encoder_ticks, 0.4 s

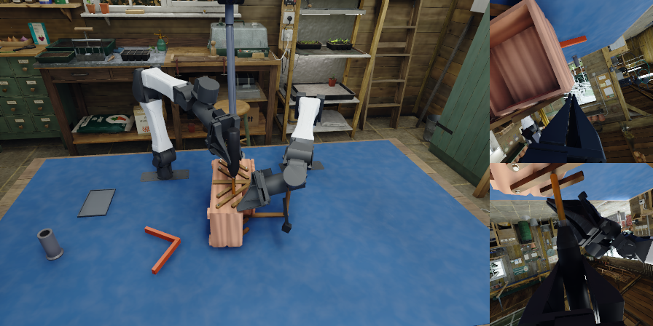R joints 38 -11 104 16 98 3, 415 -51 292, 82 47 -32, -49 87 1, 35. L joints 24 31 79 28 24 -79, 484 -38 166, -11 -95 -30, 80 -27 54, 3. Camera 1113 -134 744, -82 14 -55, 15 99 2
2477,1924,3228,2231,3159,2087,35,2319,2400,2942,2361,2322,1152,3

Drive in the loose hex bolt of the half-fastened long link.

2477,1924,3229,2231,3159,2087,25,2319,2400,2942,2361,2322,1152,4
